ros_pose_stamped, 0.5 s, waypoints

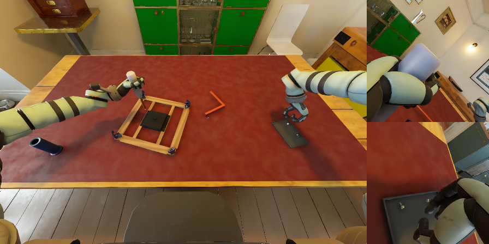R 504 -514 50, -6 6 -100, -68 -73 0, 2, tips 15 29 91, 15 50 91, 5 37 62. L 562 150 213, -24 -97 6, -97 24 -6, 0, tips 31 -55 85, 16 -29 61, 4 -28 60. Base. Head 0 46. Camera 169 0 541, 55 0 -84, 0 -100 0
right_pose: {position: {x: 0.5042, y: -0.5141, z: 0.0498}, orientation: {x: -0.930, y: 0.366, z: 0.039, w: 0.015}}
right_gripper: {position: 0.0018}
right_thumb: {thumb_x: 0.0146, thumb_y: 0.0292, thumb_z: 0.0905}
right_index: {index_x: 0.0152, index_y: 0.0504, index_z: 0.0914}
right_middle: {middle_x: 0.0050, middle_y: 0.0367, middle_z: 0.0619}
left_pose: {position: {x: 0.5621, y: 0.1503, z: 0.2127}, orientation: {x: 0.403, y: -0.553, z: 0.466, w: 0.561}}
left_gripper: {position: 0.0000}
left_thumb: {thumb_x: 0.0305, thumb_y: -0.0550, thumb_z: 0.0854}
left_index: {index_x: 0.0164, index_y: -0.0288, index_z: 0.0609}
left_middle: {middle_x: 0.0045, middle_y: -0.0279, middle_z: 0.0602}
base: {forward: 0.0000, left: 0.0000, turn_left: 0.000}
head: {pan: -0.002, tilt: 0.802}

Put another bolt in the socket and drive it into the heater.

right_pose: {position: {x: 0.5067, y: -0.5432, z: 0.0263}, orientation: {x: -0.944, y: 0.328, z: 0.012, w: -0.032}}
right_gripper: {position: 0.0021}
right_thumb: {thumb_x: 0.0145, thumb_y: 0.0297, thumb_z: 0.0902}
right_index: {index_x: 0.0150, index_y: 0.0498, index_z: 0.0914}
right_middle: {middle_x: 0.0050, middle_y: 0.0369, middle_z: 0.0615}
left_pose: {position: {x: 0.5625, y: 0.1498, z: 0.1988}, orientation: {x: 0.405, y: -0.554, z: 0.466, w: 0.559}}
left_thumb: {thumb_x: 0.0282, thumb_y: -0.0607, thumb_z: 0.0818}
left_index: {index_x: 0.0184, index_y: -0.0378, index_z: 0.0449}
left_middle: {middle_x: 0.0039, middle_y: -0.0378, middle_z: 0.0473}
base: {forward: 0.0000, left: -0.0002, turn_left: 0.000}
head: {pan: -0.004, tilt: 0.802}
